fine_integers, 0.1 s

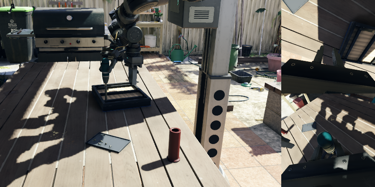R 490 154 203, 39 67 -63, 87 -49 1, 36. L 367 281 182, 0 0 -100, 25 -97 0, 28. Base. Camera 453 1439 543, -10 -93 -34, -99 10 2
49029,15403,20255,-21600,-12708,-10395,3615,36740,28060,18151,31163,3965,-58,2843,0,0,0

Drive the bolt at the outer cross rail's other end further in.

49037,15391,20276,-21570,-12709,-10410,39,36770,28078,18120,31167,3962,-60,2843,-1,4,-1
